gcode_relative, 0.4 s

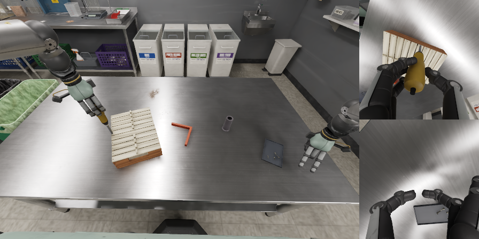R 496 -635 43, 0 0 -100, -86 50 0, 11, tips 0 -15 129, 23 103 129, 0 13 130, -23 101 131. L 576 377 253, 2 -14 -99, 81 58 -7, 30, tips 0 19 144, 23 -13 144, 0 -29 146, -23 -14 145. Base. Camera 133 0 694, 66 1 -75, 2 -100 0

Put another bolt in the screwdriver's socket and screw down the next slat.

T1 G91 G1 X-0.1 Y47.0 Z6.0 A0.0 B-0.2 C41.2 S11.7
T1 M100 (ring) 0.0 0.3 -0.9
T2 G91 G1 X0.0 Y0.0 Z0.0 A0.0 B0.0 C0.0 S15.3
